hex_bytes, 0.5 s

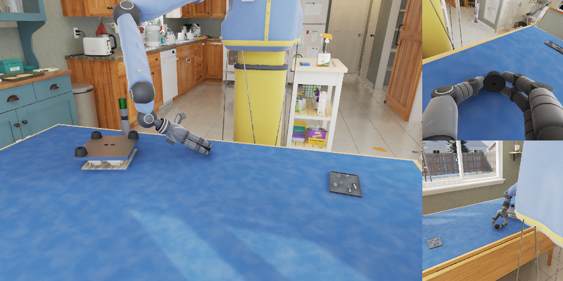R -32 492 1138, 80 55 22, 38 -19 -90, 31, tips 0 -27 176, 15 28 177, -15 27 177. Base. Camera 522, 0 38 93, 100 0 0

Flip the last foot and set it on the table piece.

79D7F38347BEA427BAE4280078883780086082580086D83A800800800
